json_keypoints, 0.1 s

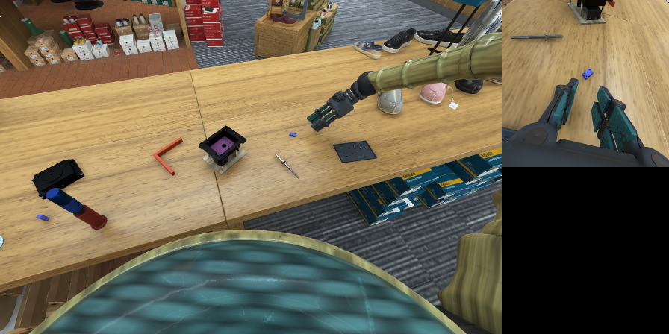R 809 -233 61, -16 69 -71, 97 23 0, 35. Base. Camera 124 3 662, 59 3 -81, 6 -100 0
{"arm": {"points": [828.7, -315.6, 145.3, 782.5, -239.1, 60.7, 836.2, -226.7, 60.5]}, "base": [0.0, 0.0, 0.000]}

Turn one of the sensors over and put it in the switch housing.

{"arm": {"points": [831.7, -309.1, 156.7, 780.9, -235.4, 72.2, 833.7, -219.8, 72.0]}}
